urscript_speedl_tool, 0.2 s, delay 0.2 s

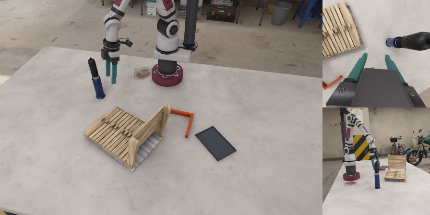R -231 621 822, -17 98 -11, -52 1 86, 54. Camera 765, 0 70 71, 100 1 0

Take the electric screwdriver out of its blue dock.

speedl(in_tool([0.046, 0.081, -0.001, -0.05, 0.21, 0.10]), a=5)
rq_move(82)
